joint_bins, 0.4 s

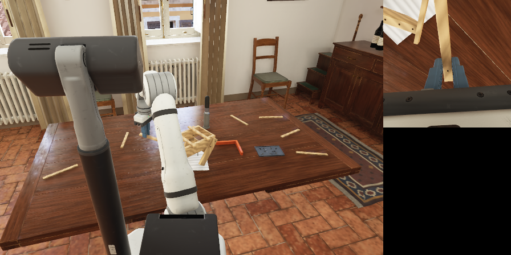R joints -20 32 86 2 60 134, 616 210 222, 2 5 -100, -90 43 0, 15. Torso joints 455. Base. Camera -437 -23 874, 86 1 -50, 1 -100 0

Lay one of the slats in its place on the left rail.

154 130 118 129 134 156 26 128 128 128 128
